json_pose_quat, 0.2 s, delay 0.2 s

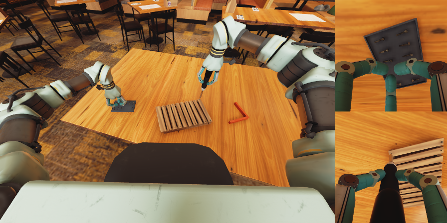R 605 -203 192, 2 0 -100, -87 50 -1, 22, tips 0 -19 146, 14 8 146, -18 11 146. L 551 321 43, 0 0 -100, 97 22 0, 12, tips 0 14 132, 12 -7 132, -12 -7 133. Base. Camera 101 2 597, 58 1 -81, 2 -100 0
{"right": {"position": [0.605, -0.203, 0.192], "rotation": [0.008, -0.501, 0.866, -0.003], "gripper": 0.022, "thumb": [0.000, -0.019, 0.146], "index": [0.014, 0.008, 0.146], "middle": [-0.018, 0.011, 0.146]}, "left": {"position": [0.551, 0.321, 0.043], "rotation": [0.000, -0.623, -0.782, -0.001], "gripper": 0.012, "thumb": [0.000, 0.014, 0.132], "index": [0.012, -0.007, 0.132], "middle": [-0.012, -0.007, 0.133]}, "base": [0.000, 0.000, 0.000]}

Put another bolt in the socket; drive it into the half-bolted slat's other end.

{"right": {"position": [0.605, -0.203, 0.187], "gripper": 0.008, "thumb": [-0.002, 0.002, 0.134], "index": [-0.006, -0.003, 0.133], "middle": [0.006, -0.006, 0.129]}, "left": {"middle": [-0.011, -0.007, 0.132]}}
